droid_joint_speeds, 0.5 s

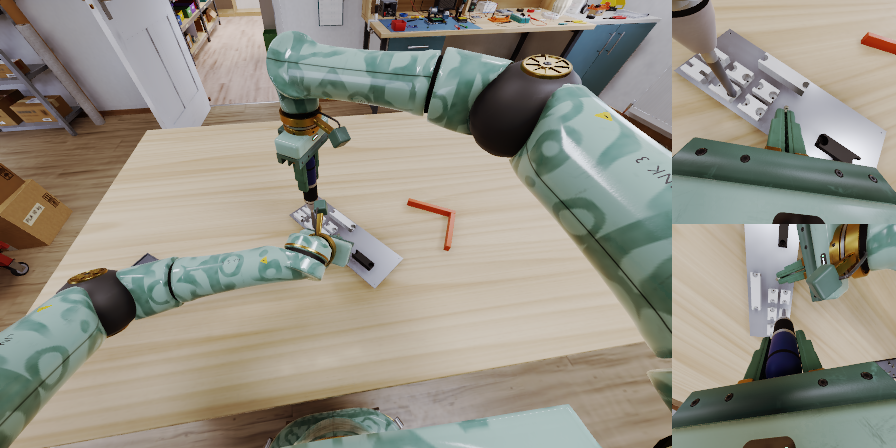R joints 108 3 -97 62 132 -106 35, 579 2 180, 1 0 -100, -84 55 -1, 33. L joints 66 16 -87 102 36 -78 -92, 525 -52 23, 63 -33 -70, -47 -88 0, 2. Torso joints 251. Base. Camera 179 -9 519, 62 -8 -78, -12 -99 0

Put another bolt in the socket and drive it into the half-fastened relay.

[0.05, -0.02, 0.02, -0.03, 0.07, -0.07, 0.02, 0.79, 0.01, 0.01, 0.01, 0.03, 0.02, -0.03, 0.01, 1.00, 0.000, 0.000, 0.000, 0.000]
